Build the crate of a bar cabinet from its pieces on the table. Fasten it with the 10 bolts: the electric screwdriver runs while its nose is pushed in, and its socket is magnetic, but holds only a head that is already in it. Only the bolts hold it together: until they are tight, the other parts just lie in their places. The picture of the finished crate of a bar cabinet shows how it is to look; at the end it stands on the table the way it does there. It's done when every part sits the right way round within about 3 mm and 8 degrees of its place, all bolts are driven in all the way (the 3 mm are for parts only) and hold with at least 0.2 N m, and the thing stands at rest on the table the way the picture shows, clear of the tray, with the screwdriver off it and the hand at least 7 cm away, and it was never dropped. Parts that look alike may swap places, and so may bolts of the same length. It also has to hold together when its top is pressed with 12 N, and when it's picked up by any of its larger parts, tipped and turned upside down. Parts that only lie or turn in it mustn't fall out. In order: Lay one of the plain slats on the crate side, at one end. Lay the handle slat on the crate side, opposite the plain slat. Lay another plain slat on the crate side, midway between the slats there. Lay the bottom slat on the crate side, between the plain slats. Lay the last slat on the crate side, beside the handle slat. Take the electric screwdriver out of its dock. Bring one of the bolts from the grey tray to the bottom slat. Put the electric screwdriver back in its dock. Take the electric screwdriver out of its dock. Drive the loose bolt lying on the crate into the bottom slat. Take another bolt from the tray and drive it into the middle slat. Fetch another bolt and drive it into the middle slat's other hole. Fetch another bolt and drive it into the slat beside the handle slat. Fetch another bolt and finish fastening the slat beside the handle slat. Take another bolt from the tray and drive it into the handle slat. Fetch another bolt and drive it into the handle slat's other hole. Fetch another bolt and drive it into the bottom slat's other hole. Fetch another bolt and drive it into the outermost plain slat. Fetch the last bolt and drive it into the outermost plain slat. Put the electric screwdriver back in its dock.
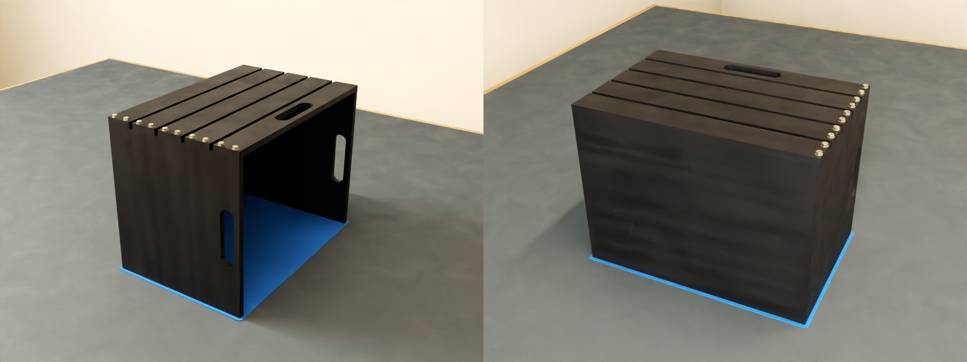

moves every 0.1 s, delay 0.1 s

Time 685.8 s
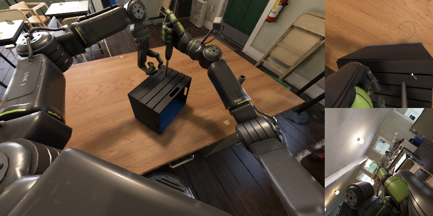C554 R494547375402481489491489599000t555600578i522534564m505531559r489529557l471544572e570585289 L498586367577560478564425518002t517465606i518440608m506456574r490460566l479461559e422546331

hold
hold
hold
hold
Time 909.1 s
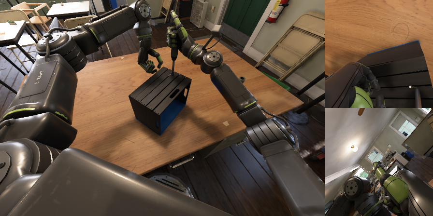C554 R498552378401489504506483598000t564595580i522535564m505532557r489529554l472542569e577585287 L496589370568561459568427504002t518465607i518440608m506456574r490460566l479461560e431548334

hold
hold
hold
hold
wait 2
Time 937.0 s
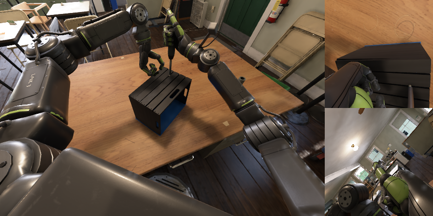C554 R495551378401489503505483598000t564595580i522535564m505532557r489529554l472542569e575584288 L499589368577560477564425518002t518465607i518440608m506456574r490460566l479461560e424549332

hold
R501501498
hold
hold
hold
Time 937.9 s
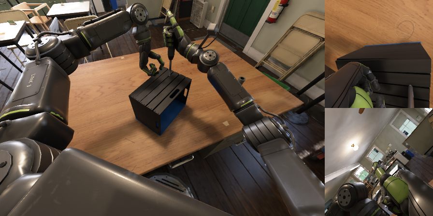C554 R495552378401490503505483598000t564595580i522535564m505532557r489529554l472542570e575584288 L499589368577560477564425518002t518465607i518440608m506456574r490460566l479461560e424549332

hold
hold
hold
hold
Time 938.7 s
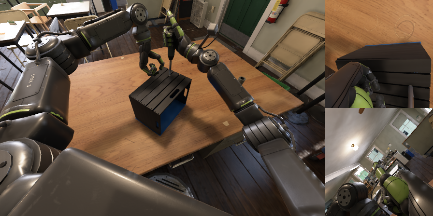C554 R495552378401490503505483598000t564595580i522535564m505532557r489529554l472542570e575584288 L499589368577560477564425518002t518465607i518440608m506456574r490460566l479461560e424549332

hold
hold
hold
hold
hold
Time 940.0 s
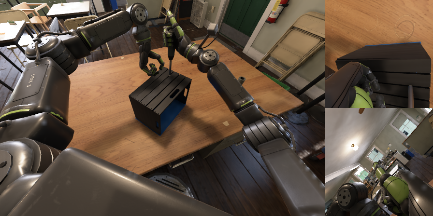C554 R495552378401490503505483598000t564595580i522535564m505532557r489529554l472542570e575584288 L499589368577560477564425518002t518465607i518440608m506456574r490460566l479461560e424549332

hold
hold
hold
hold
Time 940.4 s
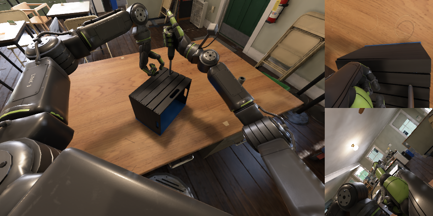C554 R495552378401490503505483598000t564595580i522535564m505532557r489529554l472542570e575584288 L499589368577560477564425518002t518465607i518440608m506456574r490460566l479461560e424549332

hold
hold
hold
hold
hold
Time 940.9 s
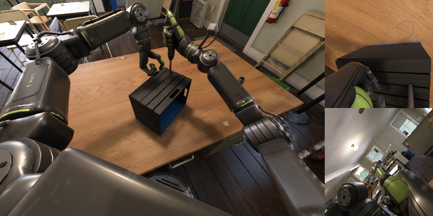C554 R495552378401490503505483598000t564595580i522535564m505532557r489529554l472542570e575584288 L499589368577560477564425518002t518465607i518440608m506456574r490460566l479461560e424549332

hold
R501500499
R501498499
R501497498
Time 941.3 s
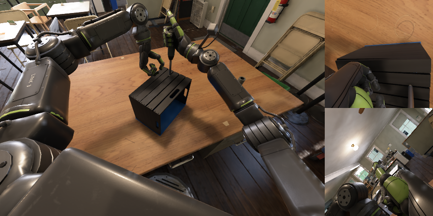C554 R495552378401490503505483598000t564595580i522535564m505532557r489529554l472542570e575584289 L499589368577560477564425518002t518465607i518440608m506456574r490460566l479461560e424549332

R501497498
R500496498
hold
R500497497
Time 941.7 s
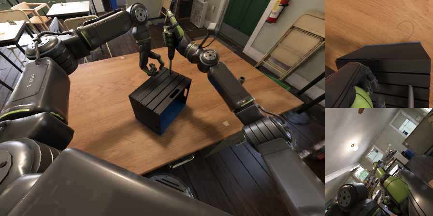C554 R495551378401490503505483598000t564595580i522535564m505532557r488529554l472542569e575584288 L499589368577560477564425518002t518465607i518440608m506456574r490460566l479461560e424549332

R500499497
R501500498
R501500498
hold
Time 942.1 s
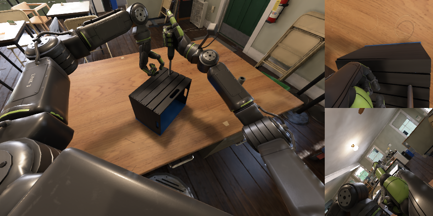C554 R495552378401489503505483598000t564595580i522535564m505532557r488529554l472542569e575584288 L499589368577560477564425518002t518465607i518440608m506456574r490460566l479461560e424549332

hold
hold
R501499499
hold
hold
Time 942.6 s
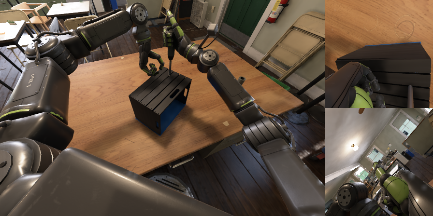C554 R495552378401490503505483598000t564595580i522535564m505532557r489529554l472542569e575584288 L499589368577560477564425518002t518465607i518440608m506456574r490460566l479461560e424549332

hold
hold
hold
hold
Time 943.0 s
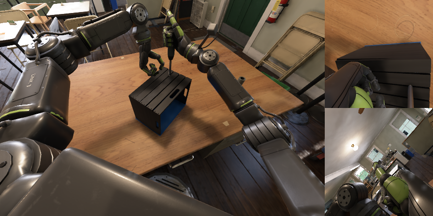C554 R495552378401490503505483598000t564595580i522535564m505532557r489529554l472542569e575584288 L499589368577560477564425518002t518465607i518440608m506456574r490460566l479461560e424549332

hold
hold
hold
hold
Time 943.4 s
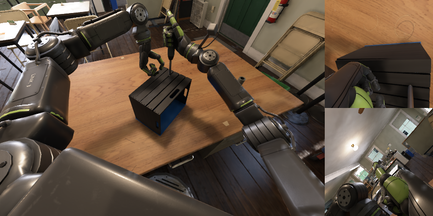C554 R495552378401490503505483598000t564595580i522535564m505532557r489529554l472542569e575584288 L499589368577560477564425518002t518465607i518440608m506456574r490460566l479461560e424549332

hold
hold
hold
hold
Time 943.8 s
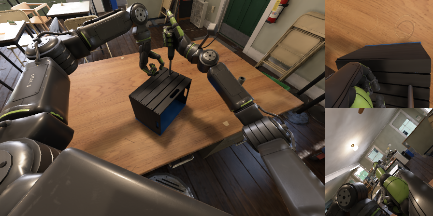C554 R495552378401490503505483598000t564595580i522535564m505532557r489529554l472542570e575584288 L499589368577560477564425518002t518465607i518440608m506456574r490460566l479461560e424549332

hold
hold
hold
hold
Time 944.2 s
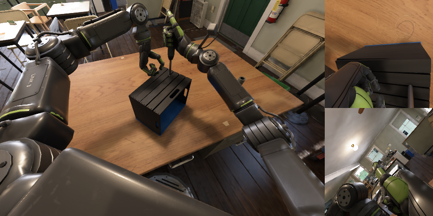C554 R495552378401490503505483598000t564595580i522535564m505532557r489529554l472542570e575584288 L499589368577560477564425518002t518465607i518440608m506456574r490460566l479461560e424549332

hold
hold
hold
hold
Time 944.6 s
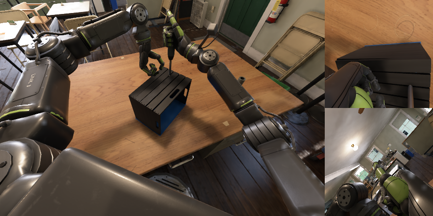C554 R495552378401490503505483598000t564595580i522535564m505532557r489529554l472542570e575584288 L499589368577560477564425518002t518465607i518440608m506456574r490460566l479461560e424549332

hold
hold
hold
hold
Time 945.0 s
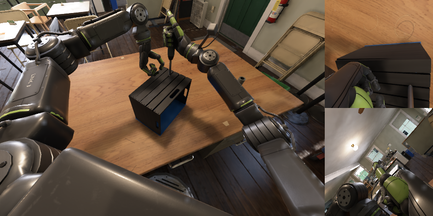C554 R495552378401490503505483598000t564595580i522535564m505532557r489529554l472542570e575584288 L499589368577560477564425518002t518465607i518440608m506456574r490460566l479461560e424549332

hold
hold
hold
hold
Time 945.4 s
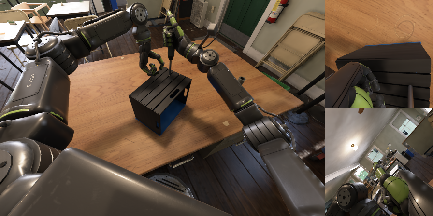C554 R495552378401490503505483598000t564595580i522535564m505532557r489529554l472542570e575584288 L499589368577560477564425518002t518465607i518440608m506456574r490460566l479461560e424549332

hold
hold
hold
hold
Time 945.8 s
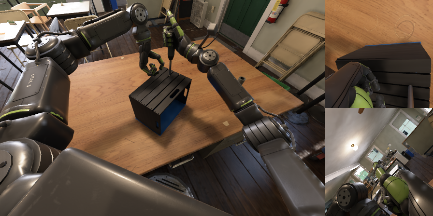C554 R495552378401490503505483598000t564595580i522535564m505532557r489529554l472542569e575584288 L499589368577560477564425518002t518465607i518440608m506456574r490460566l479461560e424549332

hold
hold
hold
R501500498
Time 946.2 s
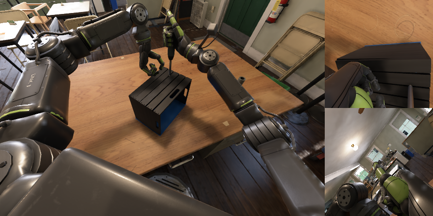C554 R495552378401490503505483598000t564595580i522535564m505532557r489529554l472542570e575584288 L499589368577560477564425518002t518465607i518440608m506456574r490460566l479461560e424549332

R501502498501500501500
R501503498
R501504498500500501500
hold
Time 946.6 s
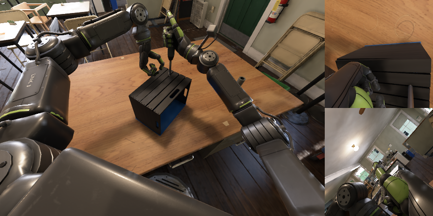C554 R495552378401489503505482598000t564595580i522535564m506532557r489529554l472542569e574585288 L499589368577560477564425518002t518465607i518440608m506456574r490460566l479461560e424549332

R501503498
hold
hold
hold
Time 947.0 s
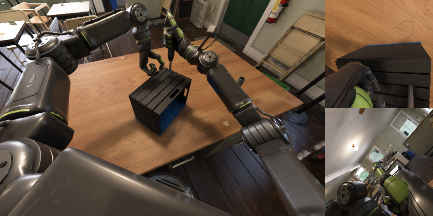C554 R495553378401490503505482598000t564595580i522535564m506532557r489529554l472542569e574585288 L499589368577560477564425518002t518465607i518440608m506456574r490460566l479461560e424549332

hold
hold
R500500499
R500499499
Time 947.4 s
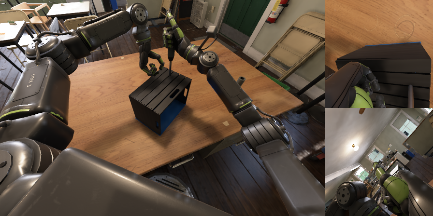C554 R495553378401490503505482598000t564595580i522535564m506532557r489529554l472542569e574585288 L499589368577560477564425518002t518465607i518440608m506456574r490460566l479461560e424549332

R500498498
hold
hold
hold
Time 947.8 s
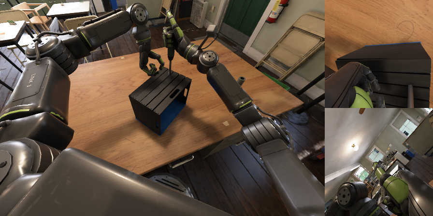C554 R495552378401490503505482598000t564595580i522535563m505532557r489529554l472542569e574585288 L499589368577560477564425518002t518465607i518440608m506456574r490460566l479461560e424549332

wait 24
R501498499 L498499497500501500500
R501495498 L493500493500504500500
R500490497500499500500 L485500486501508499500
R499484494 L474499477502512498500
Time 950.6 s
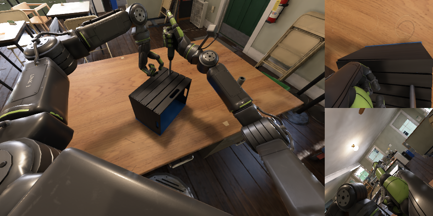C554 R495552378401489503505483598000t564595580i522535563m505532557r488529554l472542569e574585288 L498589367576560475564425516002t518465607i518440608m506456574r490460566l479461560e423549331

R495482488500497500500 L465498470502516498500
R488485479500493500500e505492502 L460499466502519498500
R482489471500490500500 L460500466501520498500
R479493465500488500500 L462501466501520498500e468500478
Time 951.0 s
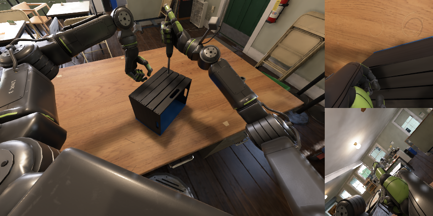C554 R492546374401489498500483599000t564595580i522535563m505532557r488529554l472542569e577581289 L484589356571559460564423500002t518465607i518440608m506456574r490460566l479461560e409551324

R477495462500486500500 L464501467502520498500
R476495461501485499500 L464501467502519498500
R475496461501485499500e494503502 L467501470501516498500
R474496462500486500500 L476499478500512499500
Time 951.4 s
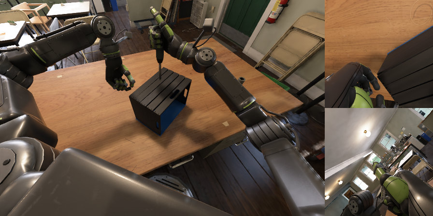C554 R482545358403489479481483597000t564595580i522535563m505532557r488529554l472542569e577583288 L467591341559558443558421480002t518465607i518440608m506456574r490460566l479461560e395552314

R475498463500486500500 L486499487500508499500
R479499465501487500500e490503502 L495499494
R482501468501488499500e494498502
R484502473501490499500e497496503
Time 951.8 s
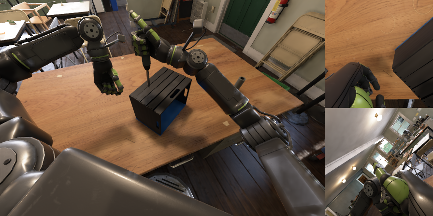C553 R472544342409489460462482591000t564595580i522535563m505532557r488529554l472542569e574584289 L459590335552557437554420472002t518465607i518440608m506456574r490460566l479461560e391552308

R486502476500492500500e497495503 Le501498501
R488504480500493500500e497496502
R490503483501494499500e497495502
R494503488501496499500e498496502
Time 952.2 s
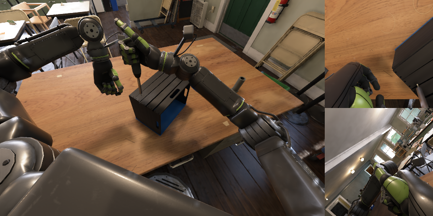C554 R466546332415488449451482585000t564595580i522535563m505532557r488529554l472542569e573583290 L459591335552557437554420473002t518465607i518440608m506456574r490460566l479461560e390551308

R497501492501497499500
R499499496
R500498498500500500500
hold
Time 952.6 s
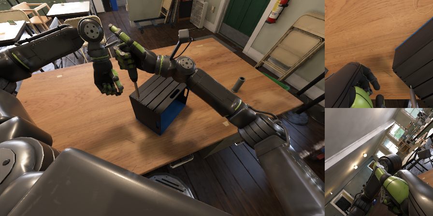C554 R464547328417489445447482583000t564595580i522535563m505532557r488529554l472542569e572583290 L459591335552557437554420473002t518465607i518440608m506456574r490460566l479461560e390551308

R501499498
hold
hold
hold
hold
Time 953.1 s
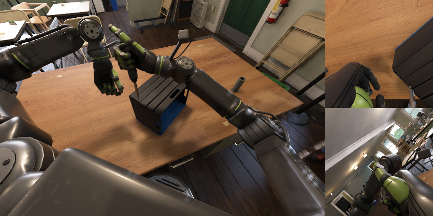C554 R463547328417489445447482583000t564595580i522535563m505532557r488529554l472542569e572583290 L459591335552557437554420473002t518465607i518440608m506456574r490460566l479461560e390551308

hold
hold
hold
hold
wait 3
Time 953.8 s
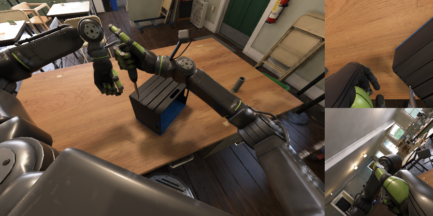C554 R464548328417489445447483583000t564595580i522535563m505532557r488529554l472542569e572583290 L459591335552557437554420473002t518465607i518440608m506456574r490460566l479461560e390551308

hold
hold
hold
hold
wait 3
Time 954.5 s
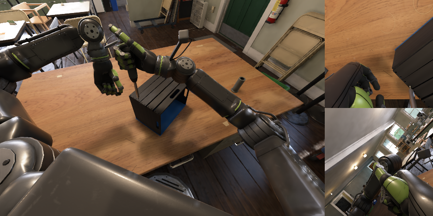C554 R464548328417489445447483583000t564595580i522535563m505532557r488529554l472542569e572583290 L459591335552557437554420473002t518465607i518440608m506456574r490460566l479461560e390551308

hold
hold
hold
hold
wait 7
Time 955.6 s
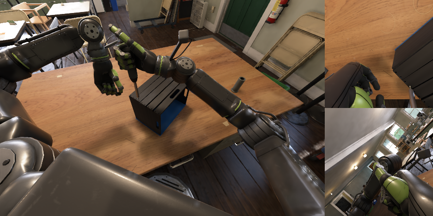C554 R464548328417489445447483583000t564595580i522535563m505532557r488529554l472542569e572583290 L459591335552557437554420473002t518465607i518440608m506456574r490460566l479461560e390551308

hold
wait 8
R500499498500500499500
R500499498499500498500
R499500499498500498500
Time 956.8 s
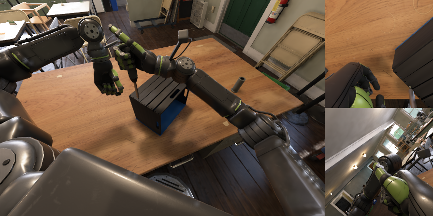C554 R463548328417489445447483583000t564595580i522535563m505532557r488529554l472542569e572583290 L459591335552557437554420473002t518465607i518440608m506456574r490460566l479461560e390551308

R499501499498500498500
hold
R501500498500500499500
R501501498
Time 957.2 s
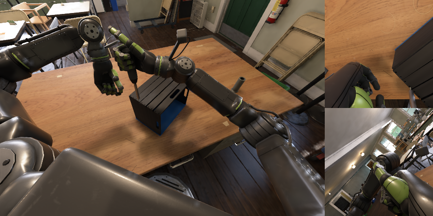C554 R463548329417489445447487584000t564595580i522535563m505532557r488529554l472542569e573582290 L459591335552557437554420473002t518465607i518440608m506456574r490460566l479461560e390551308

R501501498
hold
hold
hold
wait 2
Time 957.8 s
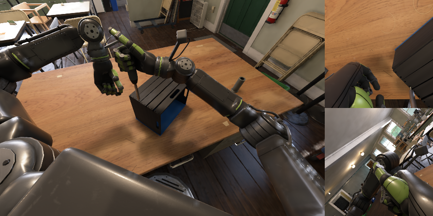C553 R463549328417490445447487583000t564595580i522535563m505532557r488529554l472542570e573582290 L459591335552557437554420473002t518465607i518440608m506456574r490460566l479461560e390551308

hold
hold
hold
hold
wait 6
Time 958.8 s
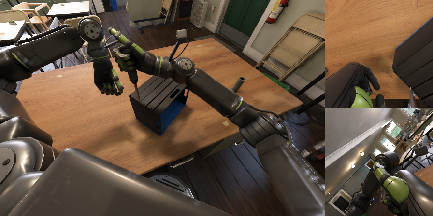C553 R463549329417490445447487583000t564595580i522535563m505532557r488529554l472542570e573582290 L459591335552557437554420473002t518465607i518440608m506456574r490460566l479461560e391551308

hold
hold
hold
hold
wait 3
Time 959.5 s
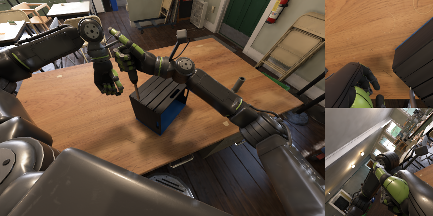C553 R463549329417490445447487583000t564595580i522535563m505532557r488529554l472542570e573582290 L459591335552557437554420473002t518465607i518440608m506456574r490460566l479461560e391551308

hold
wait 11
R500499498
hold
hold
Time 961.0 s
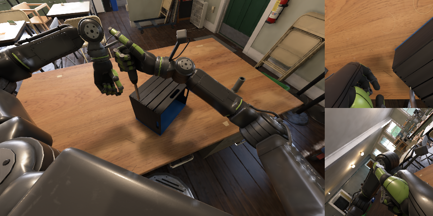C553 R463549329417490445447487584000t564595580i522535563m505532557r488529554l472542570e573582290 L459591335552557437554420473002t518465607i518440608m506456574r490460566l479461560e390551308

R501499497
hold
R501498497
R500499497
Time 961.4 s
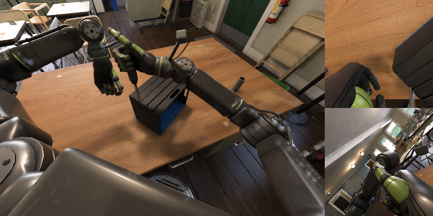C554 R463549328417490445447487583000t564595580i522535563m505532557r488529554l472542570e573582290 L459591335552557437554420473002t518465607i518440608m506456574r490460566l479461560e391551308

hold
R500499497
hold
R501499499e500499501
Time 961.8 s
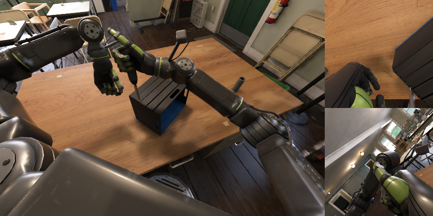C553 R463549328417490445447487583000t564595580i522535563m505532557r488529554l472542569e573582290 L459591335552557437554420473002t518465607i518440608m506456574r490460566l479461560e390551308

R501500500
hold
hold
hold
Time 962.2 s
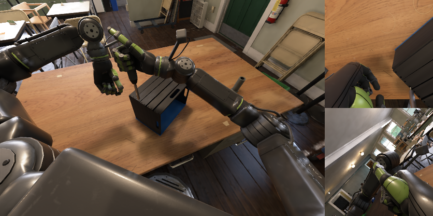C553 R463549328417490445447487583000t564595580i522535563m505532557r488529554l472542569e574581291 L459591335552557437554420473002t518465607i518440608m506456574r490460566l479461560e390551308

R501500499
hold
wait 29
R501499499
R501498499
